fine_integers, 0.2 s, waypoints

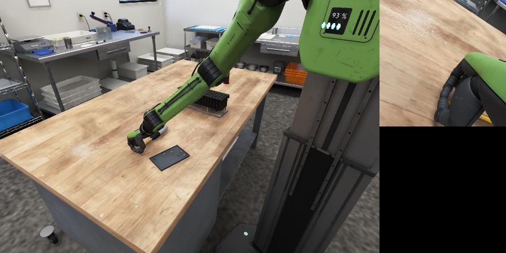R 293 -592 -1, 8 0 -100, 24 -97 2, 0, tips 18 38 106, 19 51 107, 7 45 64, -10 42 57. Base. Camera 572 131 606, -53 -65 -54, -77 63 0
29292,-59159,-112,31035,3850,1293,0,1788,3808,10595,1943,5106,10735,677,4457,6405,-987,4205,5722,0,0,0

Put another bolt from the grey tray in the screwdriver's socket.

29320,-59441,-112,31015,3859,1114,0,1775,4004,10559,1979,4752,10515,674,4461,6455,-983,4106,5807,-5,0,11
